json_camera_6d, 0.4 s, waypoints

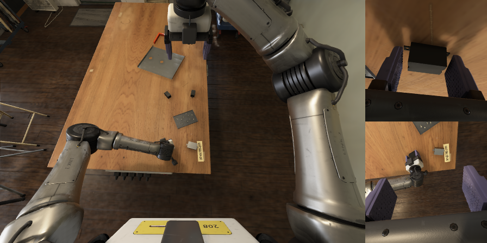R 15 -207 362, 0 37 93, 100 0 0, 94. L -107 141 751, -14 1 99, -93 35 -14, 61. Base. Head 0 69. Camera 777, 0 -36 -93
{"right": {"position": [0.015, -0.207, 0.362], "rotation": [-0.002, -0.928, 0.373, 1.000, 0.000, 0.003], "gripper": 0.094}, "left": {"position": [-0.107, 0.141, 0.751], "rotation": [0.348, 0.936, 0.044, -0.926, 0.351, -0.138], "gripper": 0.061}, "base": [0.000, 0.000, 0.000], "head": [0.002, 1.200]}

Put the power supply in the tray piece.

{"right": {"position": [0.015, -0.207, 0.362], "rotation": [-0.002, -0.928, 0.374, 1.000, -0.001, 0.003], "gripper": 0.094}, "left": {"position": [-0.107, 0.143, 0.757], "rotation": [0.376, 0.874, -0.306, -0.926, 0.350, -0.140], "gripper": 0.061}, "base": [0.000, 0.000, 0.000], "head": [0.003, 1.200]}
